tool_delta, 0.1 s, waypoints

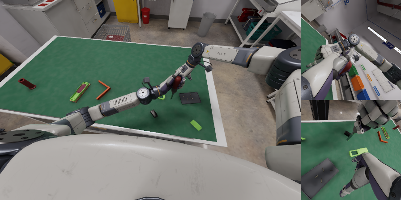R 218 530 440, 25 96 10, -90 27 -35, 70, tips 15 -12 123, 15 101 125, 6 44 74, -10 40 66, -21 39 59. L 182 379 309, 93 -18 -31, -31 2 -95, 0, tips 66 -96 79, 21 -45 86, 5 -40 81, -11 -35 75, -30 -49 78. Base. Head 9 60. Camera 659, 0 87 50, 100 0 0

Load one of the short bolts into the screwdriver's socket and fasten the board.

R500501499500500500501t500501500i499504499m500500500r500500500l500500499 L500500500501500501500t498500501i501500494m500499495r500499497l500500499 B500519500 E499500
